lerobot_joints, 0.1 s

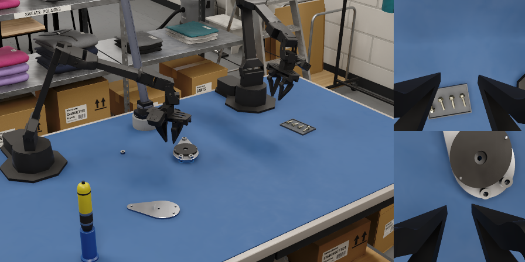R joints 62 23 87 0 70 -57, 275 -68 76, 1 1 -100, 87 49 1, 26. L joints 11 -17 124 11 72 -88, 307 382 144, -2 -18 -98, -99 11 0, 40. Camera 1790 -1032 1016, -73 52 -45, 58 82 1
{"right_j1.pos": 61.9, "right_j2.pos": 22.9, "right_j3.pos": 86.8, "right_j4.pos": -0.2, "right_j5.pos": 69.8, "right_j6.pos": -57.4, "right_grip.pos": 40, "left_j1.pos": 11.4, "left_j2.pos": -17.3, "left_j3.pos": 124.3, "left_j4.pos": 11.1, "left_j5.pos": 72.0, "left_j6.pos": -88.2, "left_grip.pos": 61}

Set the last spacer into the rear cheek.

{"right_j1.pos": 64.4, "right_j2.pos": 15.9, "right_j3.pos": 96.9, "right_j4.pos": -0.2, "right_j5.pos": 67.1, "right_j6.pos": -47.1, "right_grip.pos": 40, "left_j1.pos": 11.4, "left_j2.pos": -17.3, "left_j3.pos": 124.3, "left_j4.pos": 11.1, "left_j5.pos": 72.0, "left_j6.pos": -88.2, "left_grip.pos": 61}
